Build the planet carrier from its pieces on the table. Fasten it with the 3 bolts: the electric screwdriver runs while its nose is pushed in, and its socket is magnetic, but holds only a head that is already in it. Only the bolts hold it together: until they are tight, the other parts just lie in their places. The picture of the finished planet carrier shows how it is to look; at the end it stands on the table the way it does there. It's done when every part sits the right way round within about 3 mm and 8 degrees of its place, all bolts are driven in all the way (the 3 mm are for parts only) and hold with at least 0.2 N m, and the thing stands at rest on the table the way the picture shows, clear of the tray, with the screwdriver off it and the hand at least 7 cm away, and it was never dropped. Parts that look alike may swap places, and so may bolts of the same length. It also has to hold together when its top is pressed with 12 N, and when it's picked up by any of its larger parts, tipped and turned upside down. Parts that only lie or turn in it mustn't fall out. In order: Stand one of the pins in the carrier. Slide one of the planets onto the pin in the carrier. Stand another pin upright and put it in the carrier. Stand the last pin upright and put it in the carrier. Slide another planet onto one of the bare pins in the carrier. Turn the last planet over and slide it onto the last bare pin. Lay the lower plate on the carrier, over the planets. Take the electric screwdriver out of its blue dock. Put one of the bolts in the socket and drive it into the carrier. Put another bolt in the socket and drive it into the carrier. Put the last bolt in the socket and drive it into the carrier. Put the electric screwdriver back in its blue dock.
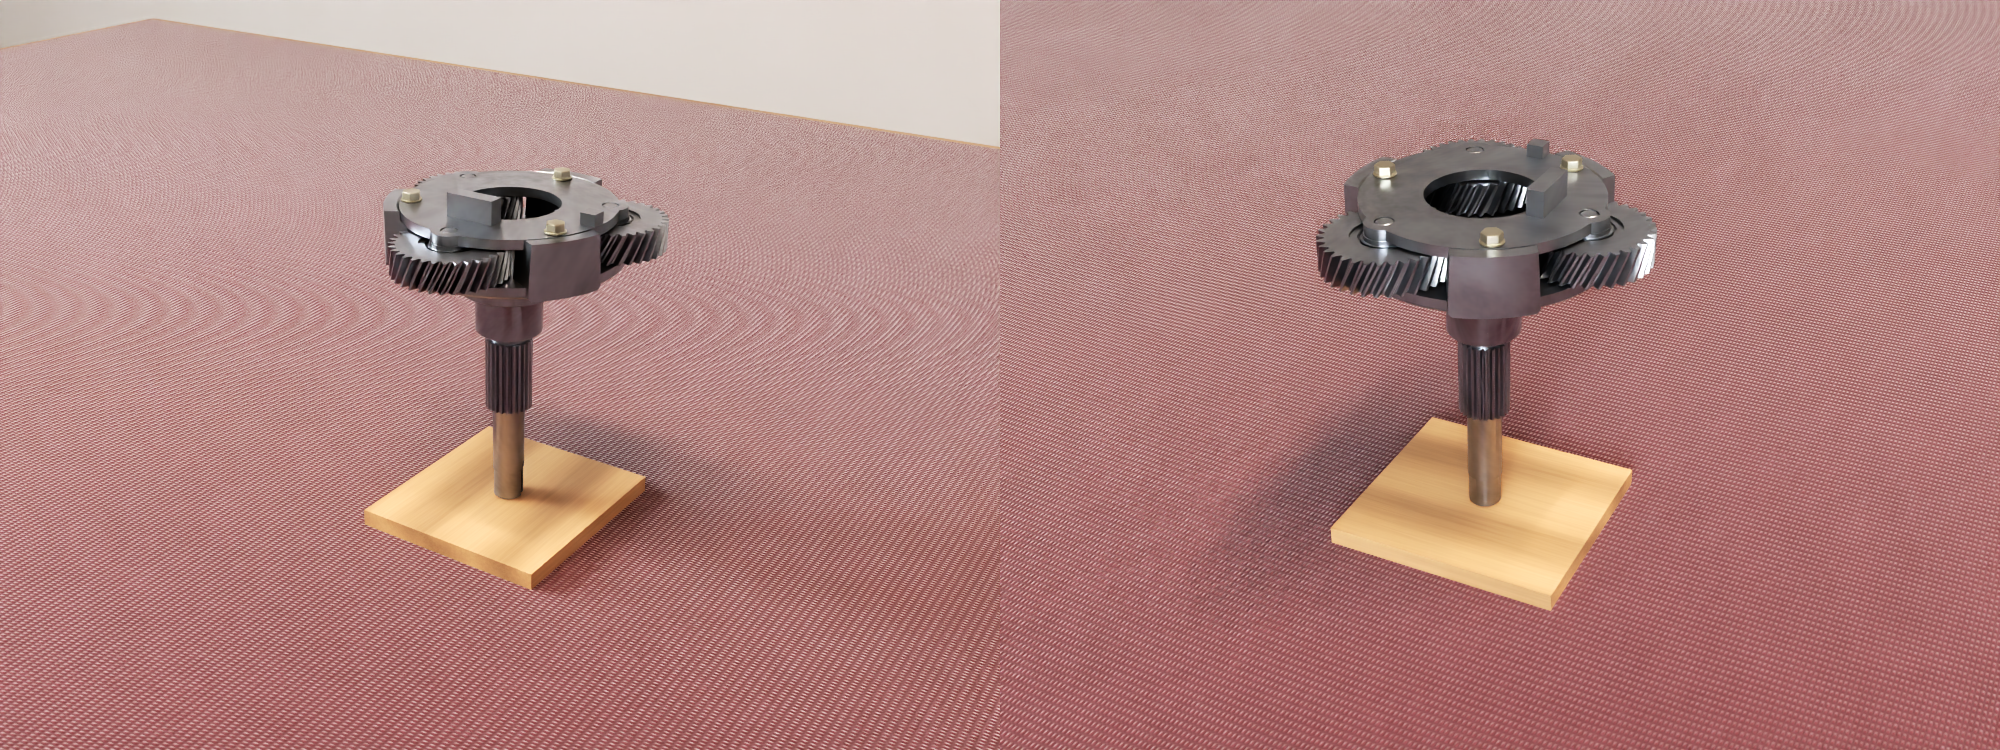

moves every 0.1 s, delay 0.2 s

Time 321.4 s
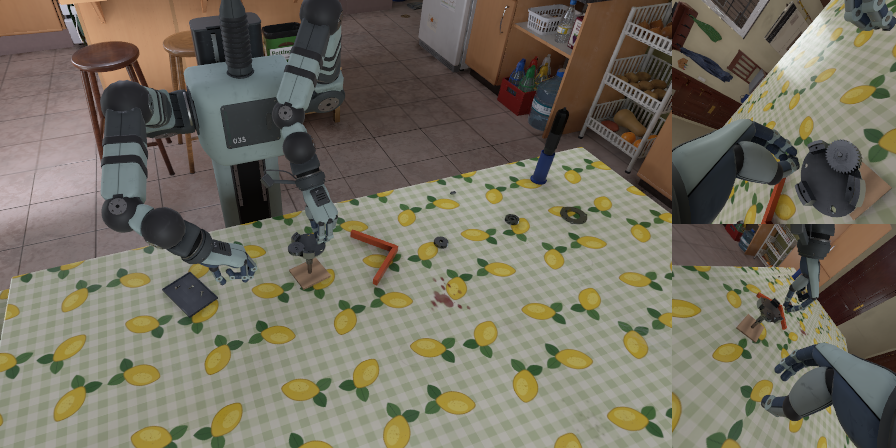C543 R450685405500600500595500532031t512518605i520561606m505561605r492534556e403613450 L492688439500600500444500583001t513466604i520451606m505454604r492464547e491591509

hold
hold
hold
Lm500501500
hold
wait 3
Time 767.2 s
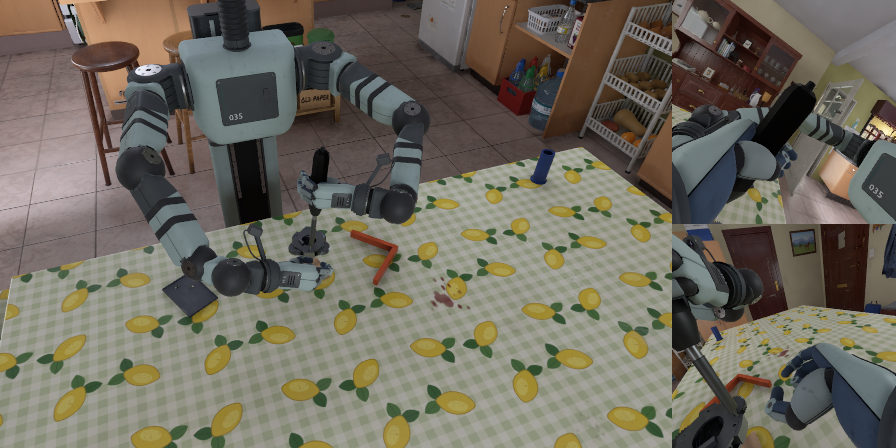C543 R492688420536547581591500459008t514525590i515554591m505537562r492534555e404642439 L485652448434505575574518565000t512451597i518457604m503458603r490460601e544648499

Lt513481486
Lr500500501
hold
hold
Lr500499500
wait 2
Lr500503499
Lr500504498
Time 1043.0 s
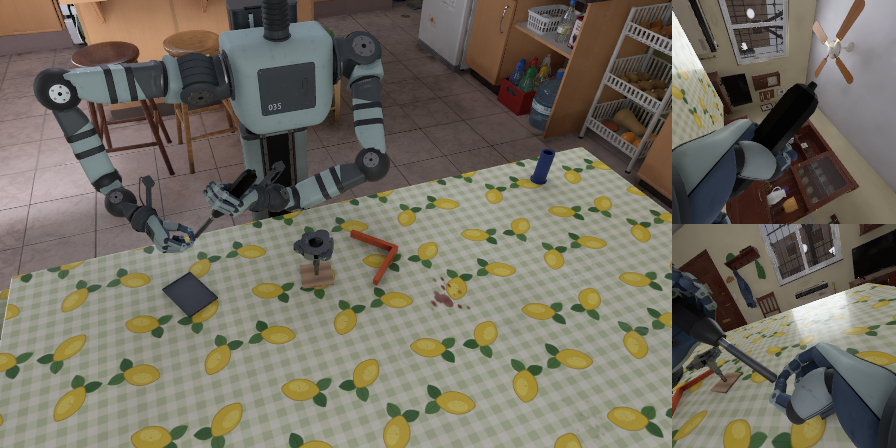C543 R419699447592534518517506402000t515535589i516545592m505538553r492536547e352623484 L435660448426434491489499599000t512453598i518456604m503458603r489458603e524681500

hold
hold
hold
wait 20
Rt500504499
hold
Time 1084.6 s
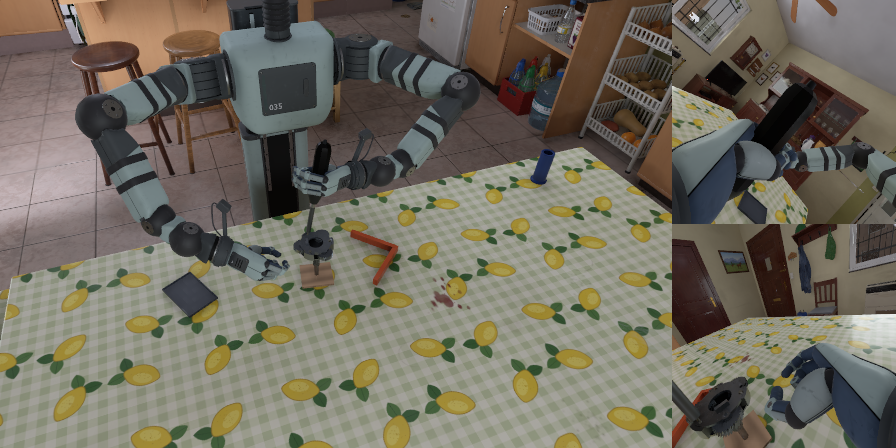C543 R474688422571547552559500419008t514525591i515554591m505536562r492534555e386622453 L480652453402485516515510598000t512451597i518457603m504459603r489459602e574636513

hold
L498500501500500497500
L494500499502500495500
L491500497503500494500
L491500497503500493500
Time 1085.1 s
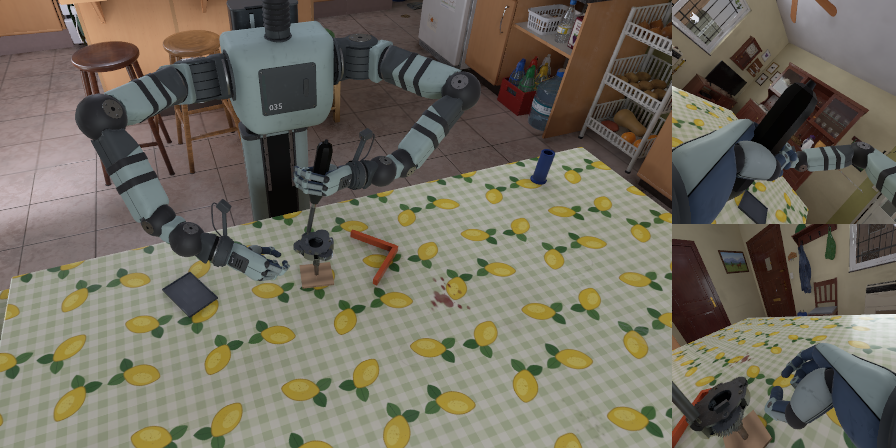C543 R474688422571547552559500419008t514525591i515554591m505536562r492534555e386622453 L480653453402487516515509598000t512451597i518457603m504459603r489459602e574635513

L491500497502500493500
L491500497502500493500
L491501497503499493500
L491500497503499494500
L493500499502500495500
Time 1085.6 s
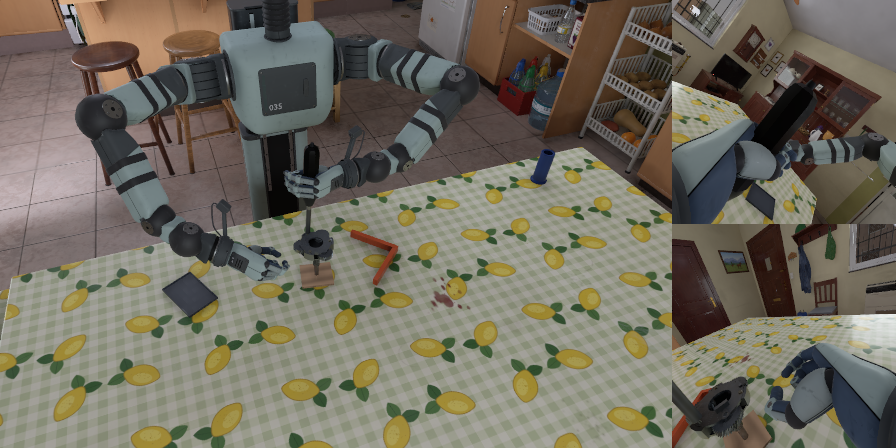C543 R474688422571547552559500419008t514525591i515554591m505536562r492534555e386622453 L475654450401497516516503599000t512451597i518457603m504459603r489459602e571629510

L497500500
hold
hold
L500499501
hold
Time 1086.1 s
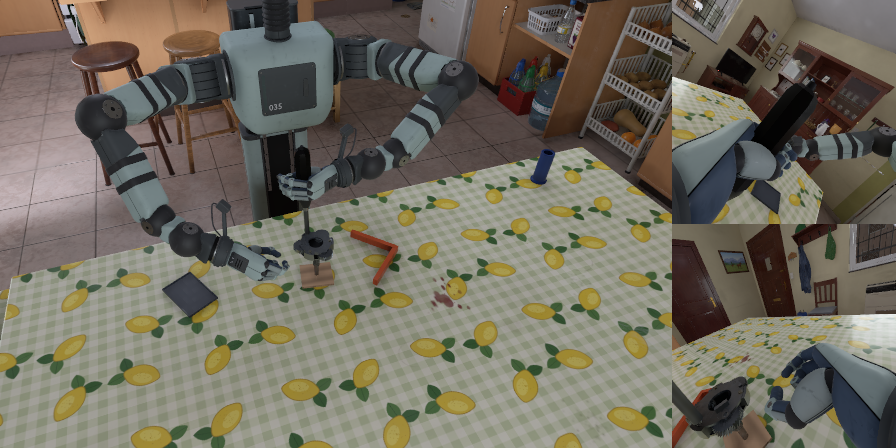C543 R474688422571547552559500419008t514525591i515554591m505536562r492534555e386622453 L472655449401501515515499599000t512451597i518457603m504459603r489459602e570627509

hold
hold
hold
Le488482491
hold
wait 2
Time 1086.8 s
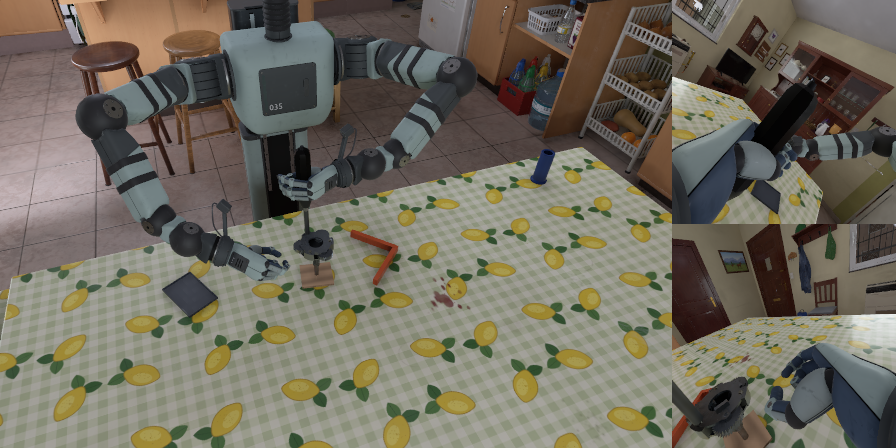C543 R474688422571547552559500419008t514525591i515554591m505536562r492534555e386622453 L472655449401501516515499599000t512451597i518457603m504459603r489459602e567622507

hold
hold
hold
hold
hold
hold
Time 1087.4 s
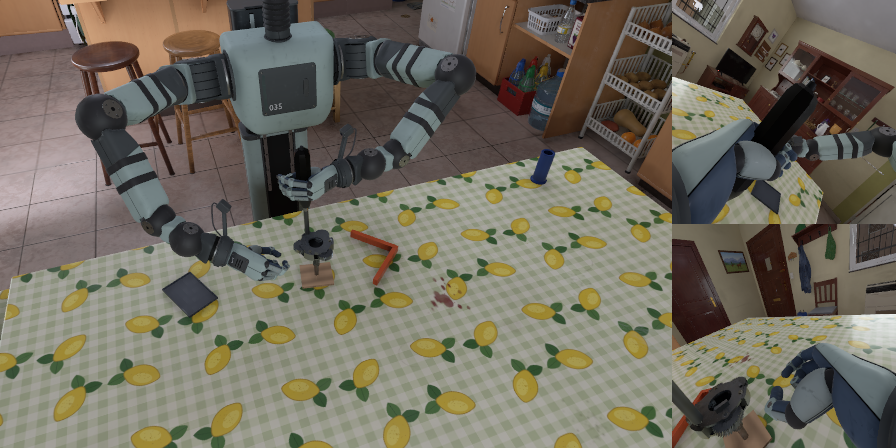C543 R474688422571547552559500419008t514525591i515554591m505536562r492534555e386622453 L472655449401501515515499599000t512451597i518457603m504459603r489459602e567623507

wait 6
L500501502
L500503502
L501506502
L501507501r501502499
hold
hold
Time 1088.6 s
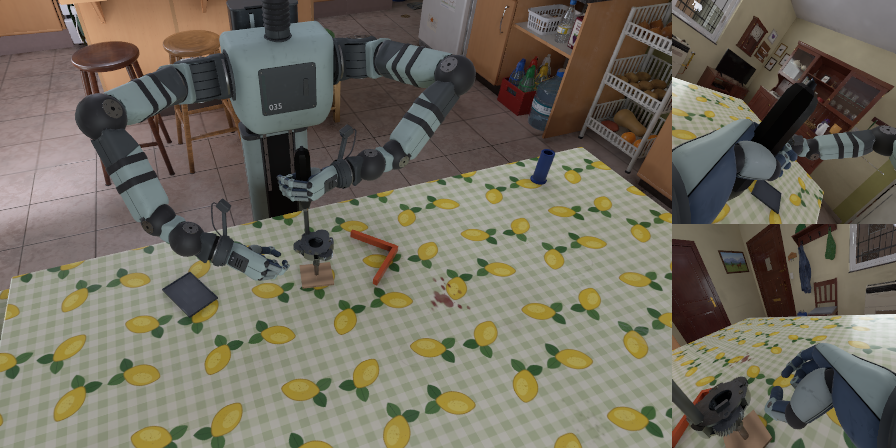C543 R473688422571547552559500419008t514525591i515554591m505536562r492534555e386622453 L472656450401502515515500599000t512451597i518457603m504459603r489459602e567623506

L501505501
L500506501
hold
L501506501
hold
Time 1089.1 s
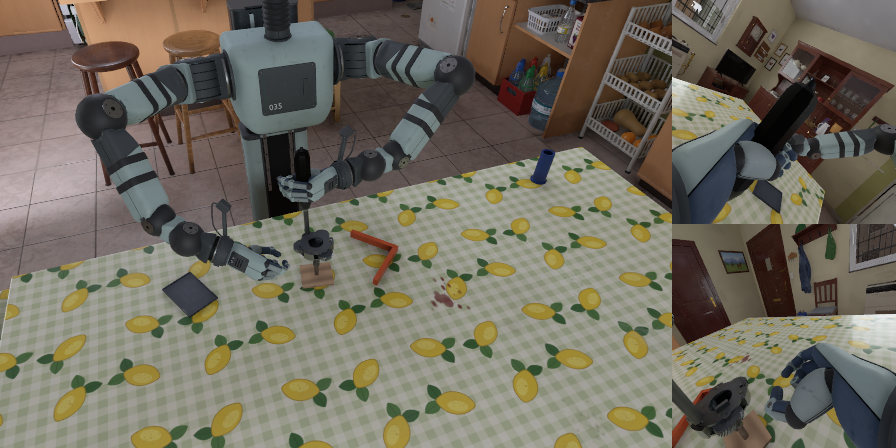C543 R474688422571547552559500419008t514525591i515554591m505536562r492534555e386622453 L472656450401502515515500599000t512451597i518457603m504459603r490459601e567623506

hold
hold
hold
L501506501
hold
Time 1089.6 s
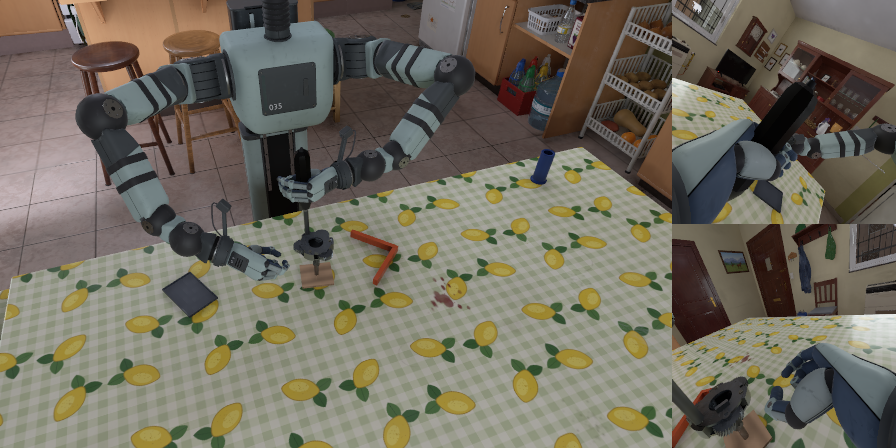C543 R474688422571547552559500419008t514525591i515554591m505536562r492534555e386622453 L472656449401502515515500599000t512451597i518457603m504459603r490459601e567623506

hold
hold
L501506501
hold
hold
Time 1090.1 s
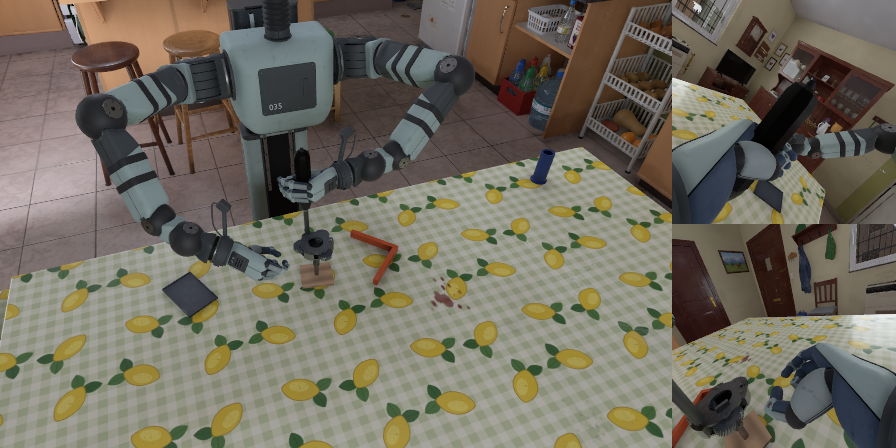C543 R474688422571547552559500419008t514525591i515554591m505536562r492534555e386622453 L472657450401502515515500599000t512451597i518457603m504459603r490459601e567623506

L500506501
hold
L501506501
Lr500501500
L501506501
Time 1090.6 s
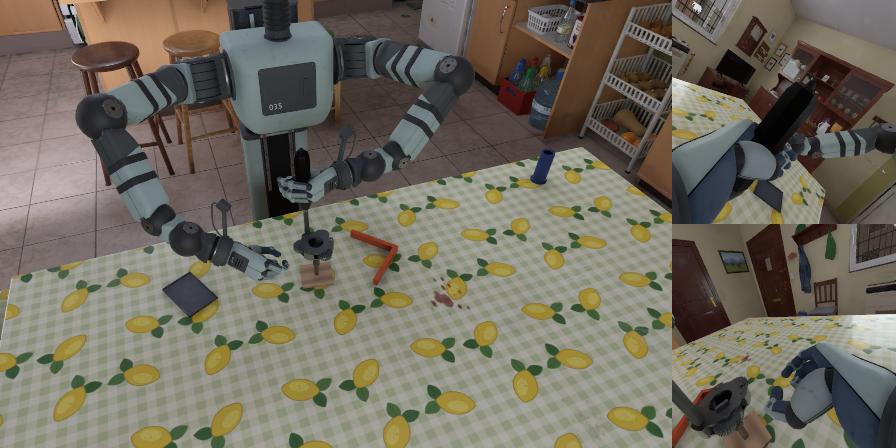C543 R474688422571547552559500419008t514525591i515554591m505536562r492534555e386622453 L472657450401503515515500599000t512451597i518457603m504459603r490459601e567624506

hold
hold
L501506501
hold
L501506501
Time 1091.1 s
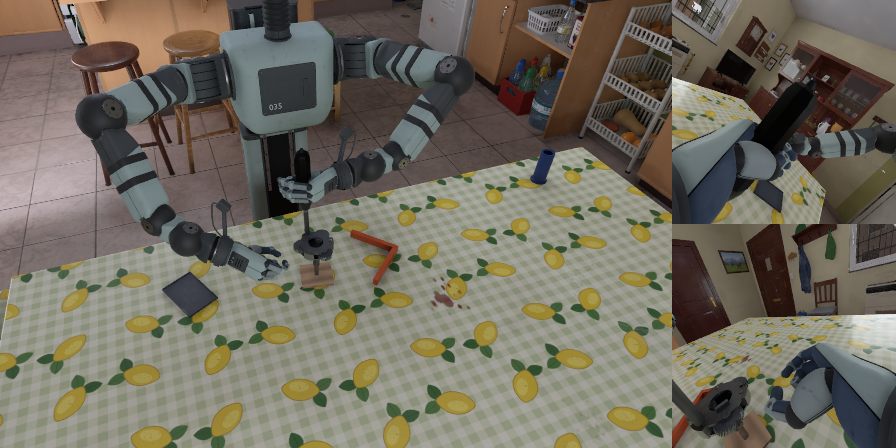C543 R474688422571547552559500419008t514525591i515554591m505536562r492534555e386622453 L472657450401503515515500599000t512451597i518457603m504459603r489459602e567624506

hold
hold
L501507501
hold
L500506501
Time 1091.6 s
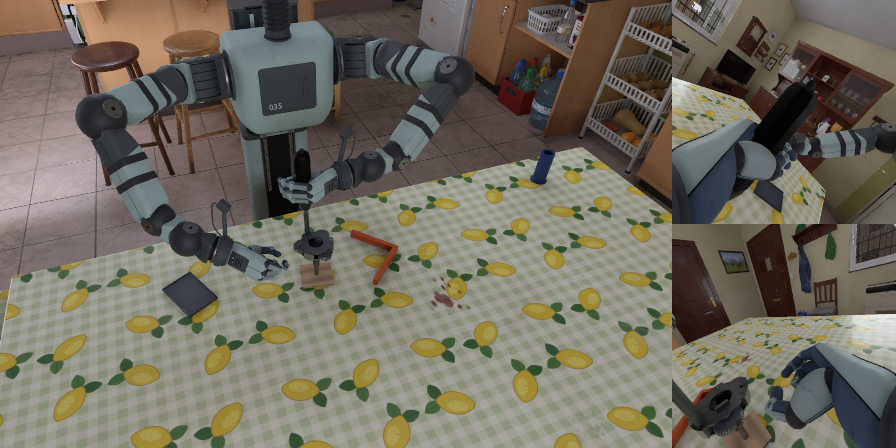C543 R474688422571547552559500419008t514525591i515554591m505536562r492534555e386622453 L472657450401502515515500599000t512451597i518457603m504459603r489459602e567624506

hold
hold
L500506501
hold
L501506501
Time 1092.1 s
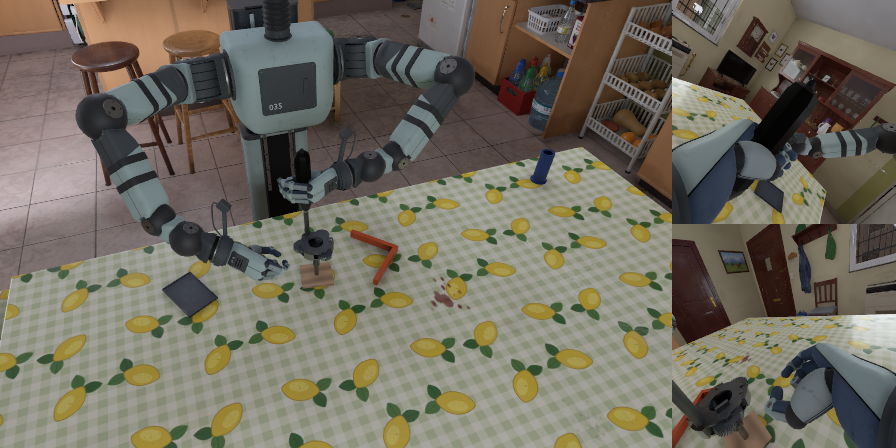C543 R474688422571547552559500419008t514525591i515554591m505536562r492534555e386622453 L472657449401503515515500599000t512451597i518457603m504459603r489459602e567624506

hold
L501507501
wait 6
Le485490488
L501506501t513486491i499513494m500503499
L500505501t512489494i499511495m500502499
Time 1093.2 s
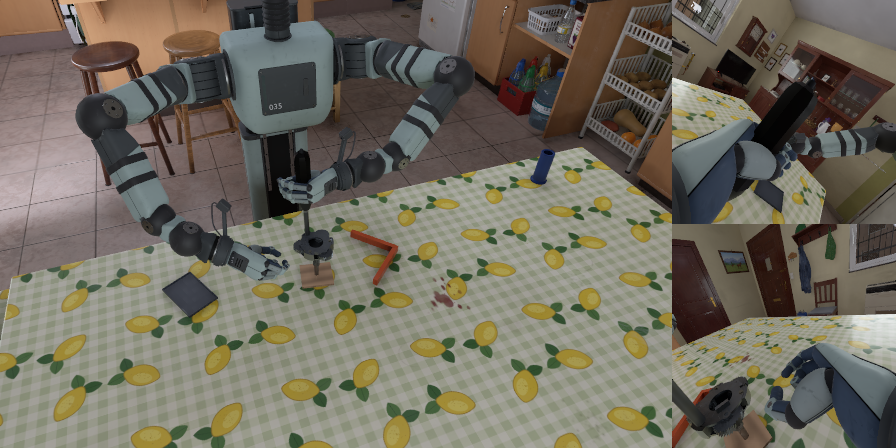C543 R474688422571547552559500419008t514525591i515554591m505536562r492534555e386622453 L472657450401502515515500599000t512451597i518457603m504459603r489459602e565621504

L500503501t511491495i499510496m500501499r500501500
L501501501t511492496i499509496
L501499501t510494497m500501500
L501497501t510494498i499509497r500501500
L501496501t510495498i499508497m501500500
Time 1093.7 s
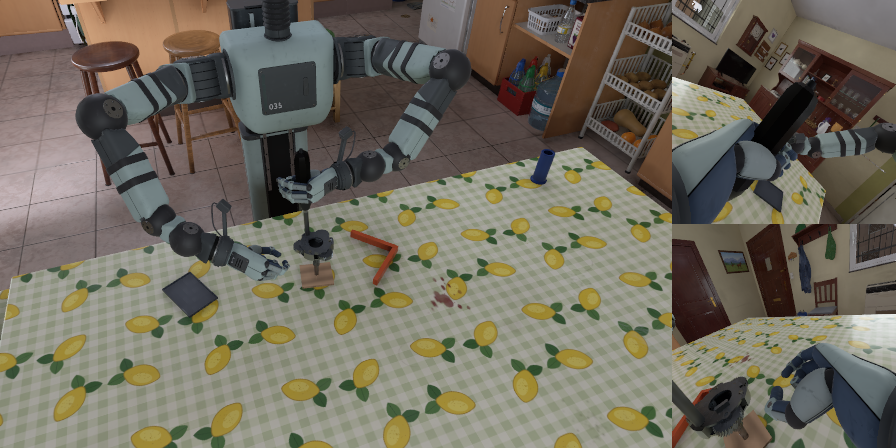C543 R474688422571547552559500419008t514525591i515554591m505536562r492534555e387622453 L472657449401502515515499599000t512452598i518457603m503458603r489459602e563619504

L501494502
L500488502r500500499
L500479502t509496499
L500478502i499508497r500501500
L500481501r500501500
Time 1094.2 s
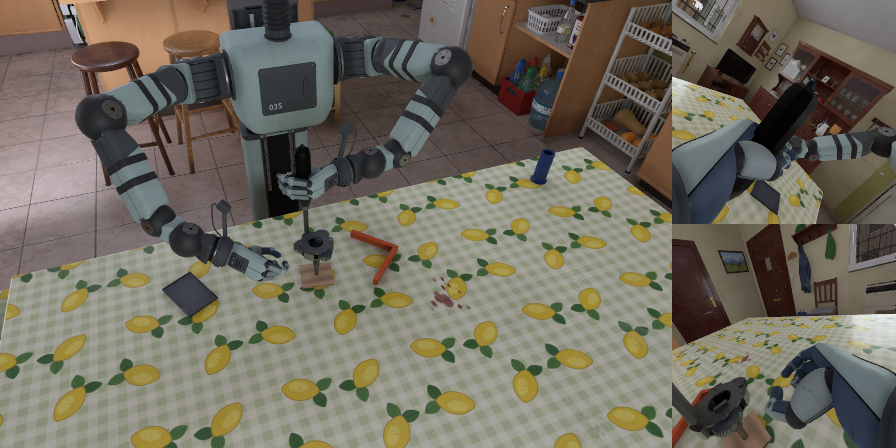C543 R474688422571547552559500419008t514525591i515554591m505536562r492534555e386622453 L472652449401501515515499599000t512452598i518457604m504458603r489458602e564616505

L500488501
L500494501r501502499
hold
hold
hold
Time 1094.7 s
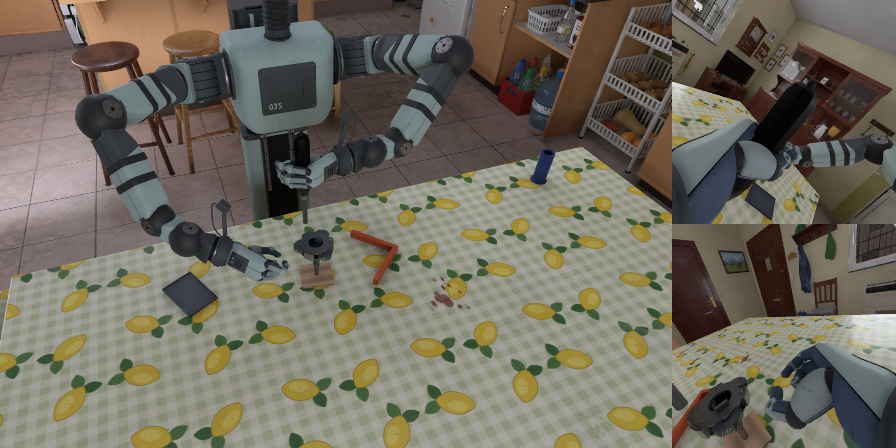C543 R474688422571547552559500419008t514525591i515554591m505536562r492534555e386622453 L472647449401501515515499599000t513452598i519457604m504458603r489458602e564612507

hold
hold
hold
hold
hold
hold
hold
hold
hold
hold
hold
hold
hold
hold
hold
Lr500501500
hold
hold
hold
Lr500502499
hold
hold
Lr500501500
hold
hold
hold
Lr501501500
hold
hold
Lr500502499
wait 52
Lr501502499
hold
hold
hold
Lr500501500
hold
hold
hold
hold
hold
hold
Lt508495498
hold
hold
hold
hold
hold
Lr500502499
hold
hold
hold
hold
hold
hold
hold
hold
hold
hold
hold
hold
hold
hold
hold
hold
hold
hold
hold
hold
hold
hold
hold
hold
hold
hold
hold
hold
hold
hold
hold
hold
Lr501501500
hold
hold
hold
hold
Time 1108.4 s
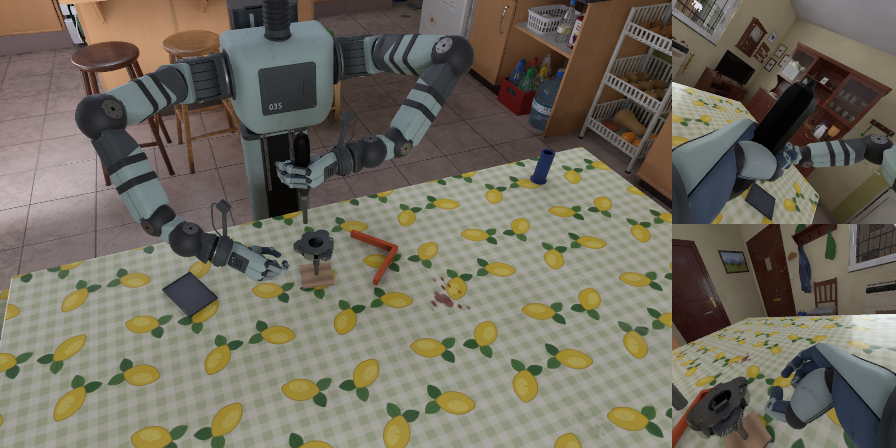C543 R474688422571547552559500419008t514525591i515554591m505536562r492534555e386622453 L472647449401501515515499599000t513453598i519457604m504458603r490459602e564612507

hold
hold
hold
hold
hold
hold
hold
hold
hold
hold
hold
hold
hold
hold
hold
hold
hold
Lt508496499
hold
hold
hold
hold
hold
hold
hold
hold
hold
hold
hold
hold
hold
hold
hold
hold
hold
hold
hold
hold
hold
hold
hold
hold
hold
hold
hold
hold
hold
hold
hold
hold
hold
hold
hold
Lr500501500
hold
hold
Lr500502499
hold
hold
hold
hold
hold
hold
hold
hold
hold
hold
hold
hold
hold
hold
hold
hold
hold
hold
Lt508495498
hold
hold
hold
hold
hold
hold
hold
hold
hold
hold
hold
hold
hold
hold
hold
hold
Li498509496
hold
hold
Li498508497
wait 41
Lr500501500
hold
hold
Lt509496499
hold
hold
hold
hold
hold
hold
hold
R498498499t500498500i500501500
R495495495
R489492488t500496500i500503500
R481488479t499496500i499504500
R476484473t500497500i500503500
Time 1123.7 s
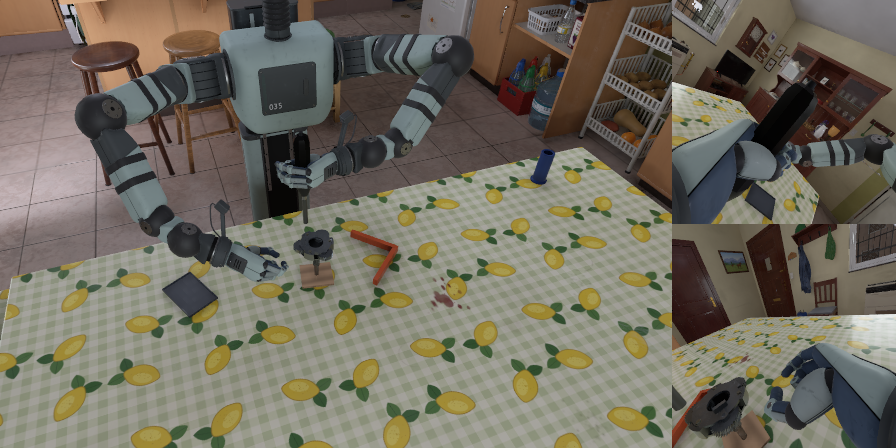C543 R472687420571547552559500419009t514524591i515555592m505536562r492534555e386622454 L472647449401501515515499599000t512453598i518457604m504458603r489458603e564612507

R474482470t499495500i499505500
R474482470t500498500i500502500 Li499508497
R475483470t499495500i499505500
R479485474t500498500i500502500
R485489482t499495500i499505500
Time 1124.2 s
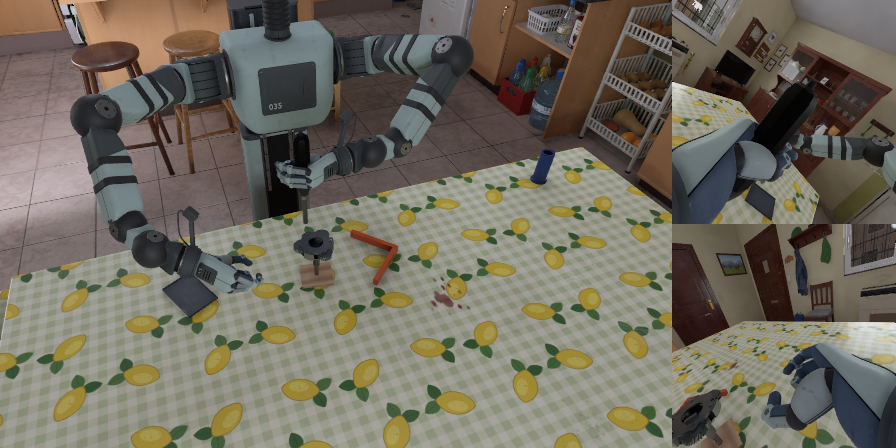C543 R459679404571547552559500419018t514519591i514561592m505536562r492534555e383624454 L472647449401501515515499599000t512453598i518457604m504458603r489458603e564612507

R491493491t498494500i499506500
R496496498i499505500
Rt500497500
R501499502
hold
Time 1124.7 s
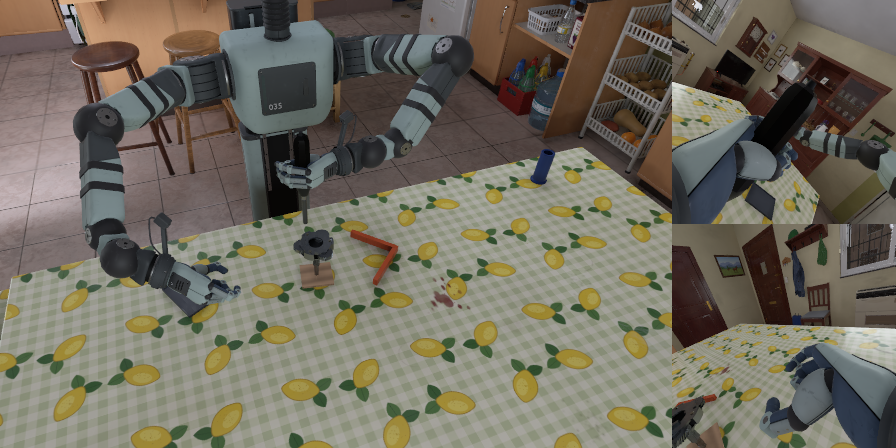C543 R453676397571547552559500419028t512511591i513568592m505536562r492534555e383627454 L472647449401501515515499599000t513453598i519456604m504458603r489458603e564612507

hold
hold
hold
hold
hold
hold
hold
Lr501502499
Lt508496499
hold
hold
Lr500501500
hold
hold
Lr500502499
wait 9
Lt508495499
hold
hold
Li498509496
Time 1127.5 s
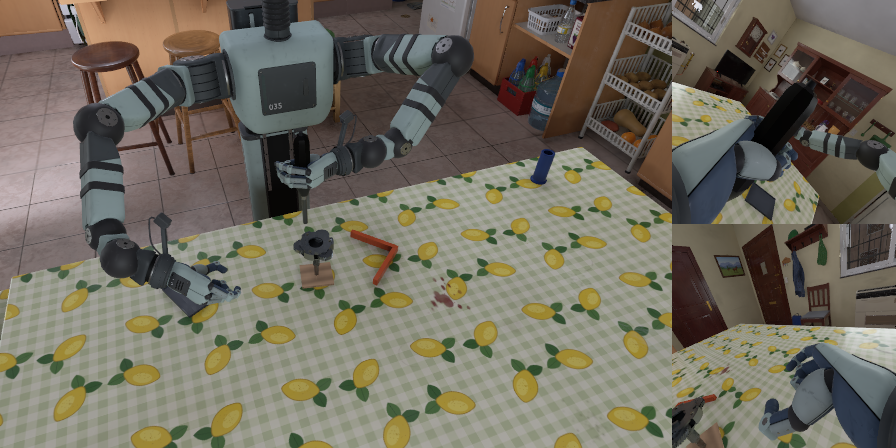C543 R453676397571547552559500419029t513511591i513568592m505536562r492534555e383627454 L472647449401501515515499599000t513453598i519456604m504458603r490459602e564612507

Lt508495498
hold
Li499508497
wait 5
Lr500501500
hold
hold
hold
L503498502
L508498501500498501500
L516498500500496503500
L528498499500493506500
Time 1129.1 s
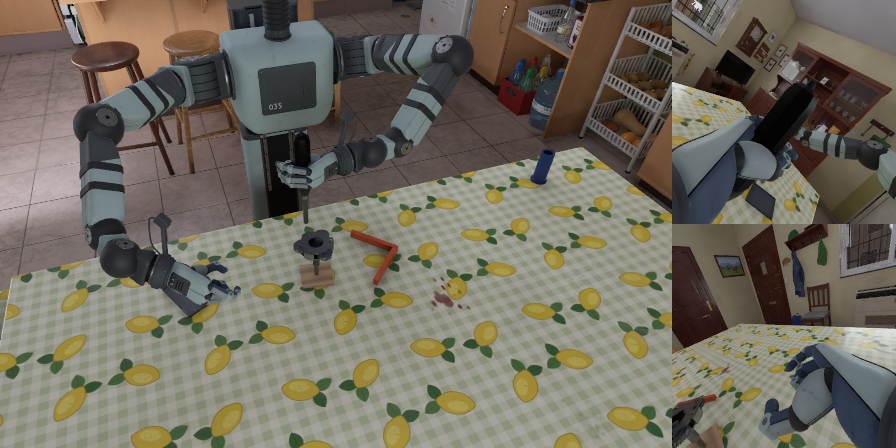C543 R453676397571547552559500419029t513511591i513568592m505536562r492534555e383627454 L473646449401500514514499599000t513453598i518456604m504458603r489458602e565612507

L538498498501491508500
L545499498501489509500
L548499498501488509500
L548498499501488508500
L548499500501488508500
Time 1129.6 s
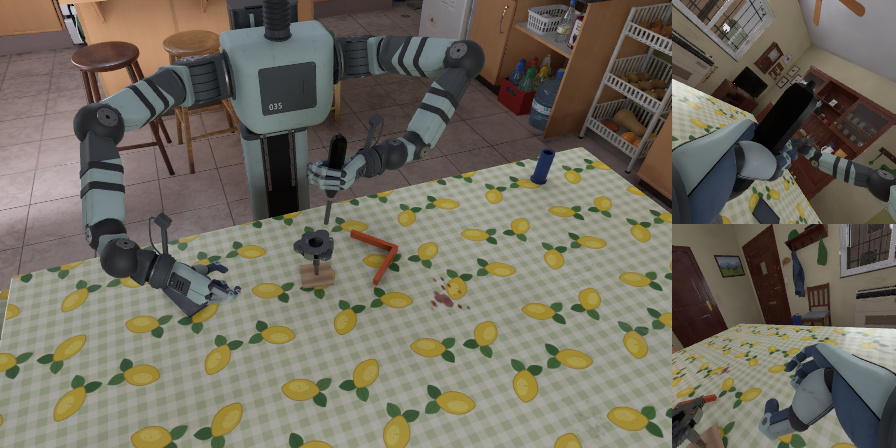C543 R453676397571547552559500419029t513511591i513568592m505536562r492534555e383627454 L494646447401485496497498600000t513453598i518456604m504458603r489458602e575619517

L547500502501489507500
L546501504501489507500
L545501506501488506500
L544502508501488505500
L544500509501489504500
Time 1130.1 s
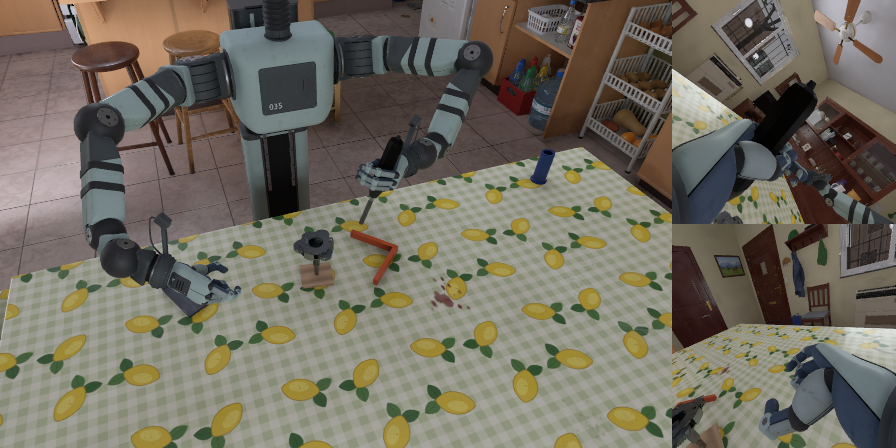C543 R453676397571547552559500419029t513511591i513568592m505536562r492534555e383627454 L519646447407472475476494597000t513453598i518456604m504458603r489458602e584625532

L544500510501489504500
L545499511501489504500
L545499512501489503500
L545499514501489502500
L544500515502489502500
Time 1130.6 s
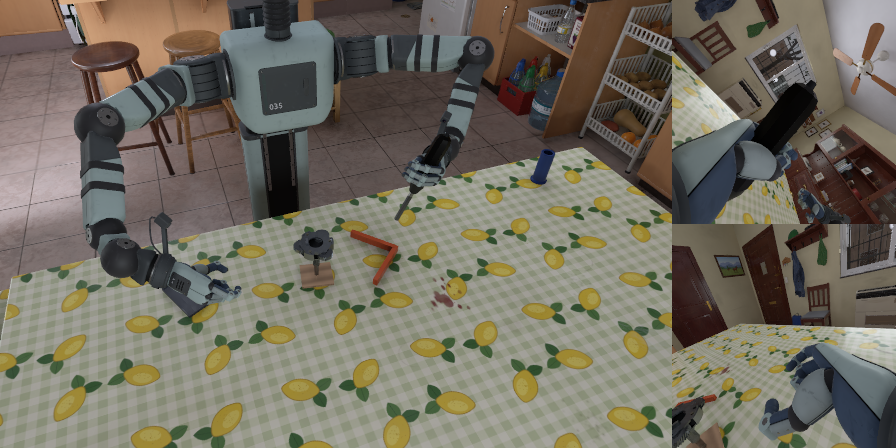C543 R453676397571547552559500419029t513511591i513568592m505536562r492534555e383627454 L544647452417466456457490590000t513453598i518456604m504458603r489458602e588628549

L544499517502489501500
L544499518501490501500
L544499519502490501500
L543499519502489500500
L542497521502489499500r501502499
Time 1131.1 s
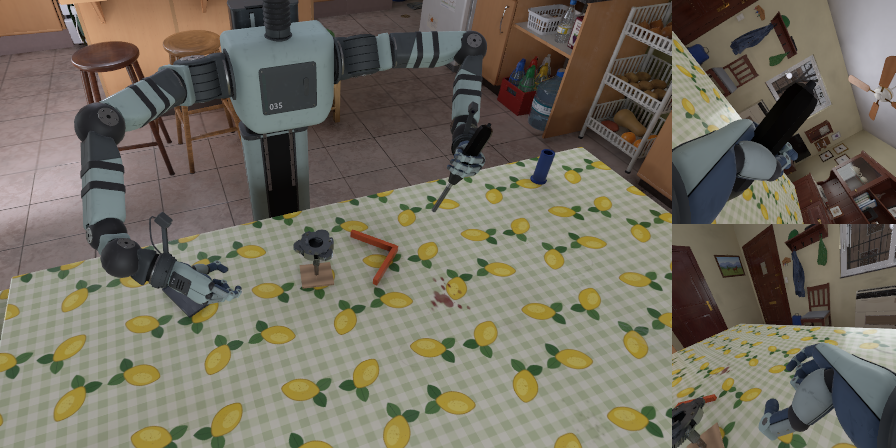C543 R453676397571547552559500419029t513511591i513568592m505536562r492534555e383627454 L569647461429465440440486579000t513452598i518456604m504458603r489458602e588633570

L541498523502490499500
L541497525502490499500
L540497525503490498500
L539498525503490498500r500501500
L537498526503491498500
